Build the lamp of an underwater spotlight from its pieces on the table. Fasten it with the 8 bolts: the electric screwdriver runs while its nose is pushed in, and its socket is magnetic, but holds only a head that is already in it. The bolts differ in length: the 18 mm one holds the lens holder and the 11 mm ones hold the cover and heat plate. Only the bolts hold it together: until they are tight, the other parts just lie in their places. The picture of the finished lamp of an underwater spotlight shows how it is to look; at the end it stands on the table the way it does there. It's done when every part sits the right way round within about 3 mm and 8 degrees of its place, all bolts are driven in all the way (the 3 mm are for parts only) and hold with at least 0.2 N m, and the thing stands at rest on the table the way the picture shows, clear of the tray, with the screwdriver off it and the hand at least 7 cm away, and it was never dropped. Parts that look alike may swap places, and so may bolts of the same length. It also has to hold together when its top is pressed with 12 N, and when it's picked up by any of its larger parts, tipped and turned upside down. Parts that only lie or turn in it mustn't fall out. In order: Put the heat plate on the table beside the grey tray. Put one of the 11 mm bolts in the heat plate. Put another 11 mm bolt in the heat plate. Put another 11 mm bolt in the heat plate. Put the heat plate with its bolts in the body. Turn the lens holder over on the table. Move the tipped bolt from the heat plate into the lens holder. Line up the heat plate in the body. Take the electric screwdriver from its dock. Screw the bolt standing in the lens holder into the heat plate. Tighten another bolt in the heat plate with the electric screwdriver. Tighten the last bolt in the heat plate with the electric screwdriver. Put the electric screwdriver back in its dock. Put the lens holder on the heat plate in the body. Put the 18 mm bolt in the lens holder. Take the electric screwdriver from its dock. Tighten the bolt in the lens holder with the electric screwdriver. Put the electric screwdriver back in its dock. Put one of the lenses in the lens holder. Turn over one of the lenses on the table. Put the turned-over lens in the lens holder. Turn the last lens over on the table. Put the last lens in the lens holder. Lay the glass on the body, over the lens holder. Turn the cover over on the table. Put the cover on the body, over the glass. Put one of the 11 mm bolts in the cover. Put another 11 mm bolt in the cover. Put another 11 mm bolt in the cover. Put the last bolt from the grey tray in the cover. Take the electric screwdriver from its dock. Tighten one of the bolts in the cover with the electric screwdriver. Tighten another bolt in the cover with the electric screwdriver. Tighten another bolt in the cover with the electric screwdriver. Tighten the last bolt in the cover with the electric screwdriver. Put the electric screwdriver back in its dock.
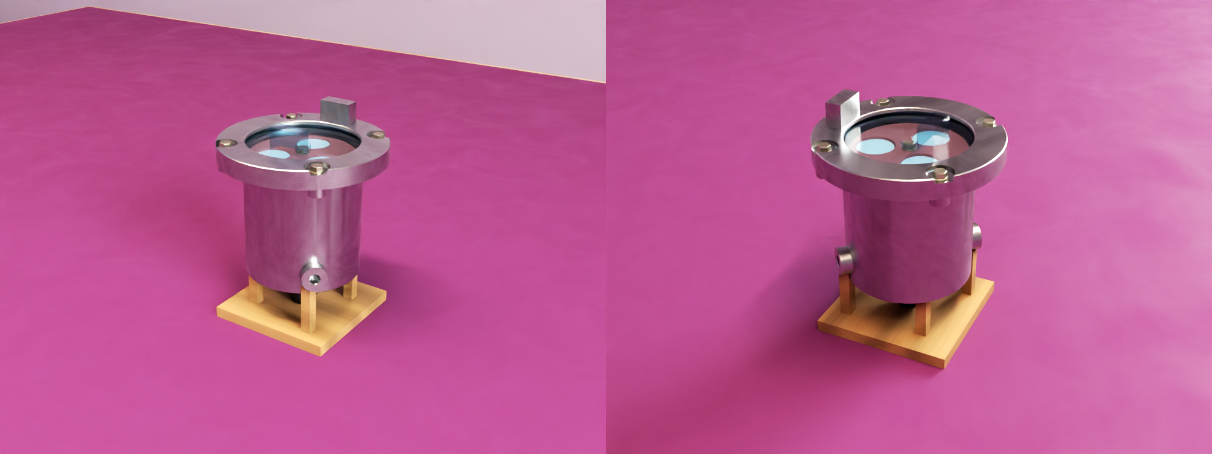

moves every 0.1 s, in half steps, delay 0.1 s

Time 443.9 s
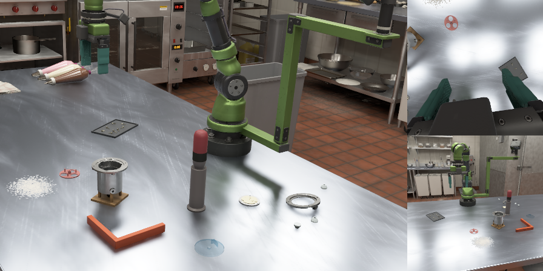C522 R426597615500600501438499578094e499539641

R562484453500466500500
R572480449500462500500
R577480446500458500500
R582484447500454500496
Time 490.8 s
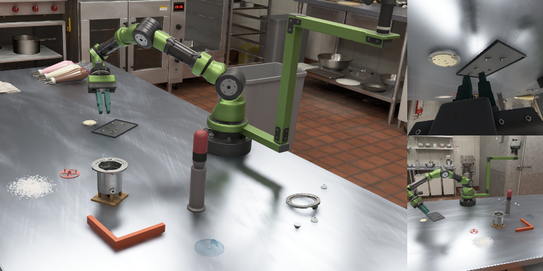C522 R421653684523578442592501538015e457578668

R512504500530446517500
R508504502526446519505
R506502501524446523500
R504502500522444526500
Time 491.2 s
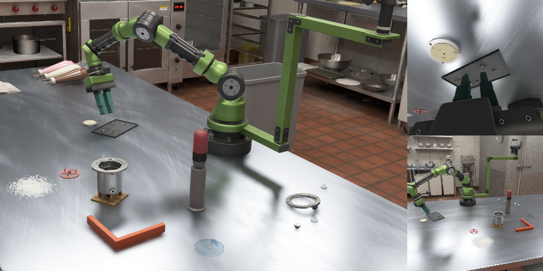C522 R423654685529591472569500573020e459571656

R503502498518444529500
R503500498516446528500e536454460
R502500496513446527500
R502500496508444528506
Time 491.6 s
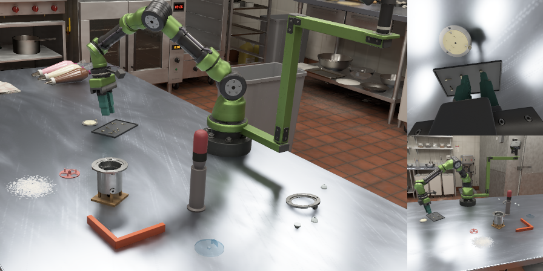C522 R424654684516599494532500595020e466561646

R504500495505444523500
R506498494504444517500
R506498491501442509500
R506498491499440503500
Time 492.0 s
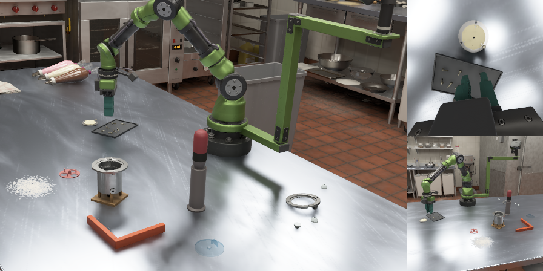C522 R425654683501600501489499599023e475552645

R508500490500440500500
R508500490500440500500
R510500489500440500500
R510500489500440500500
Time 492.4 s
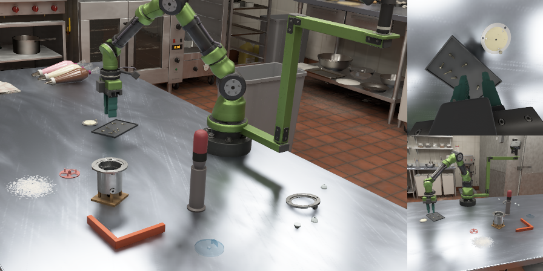C522 R427654680500600501441499581026e479549649

R510498489500440500500
R510498489500442500500
R508498490500442500500
R510500489500440500500
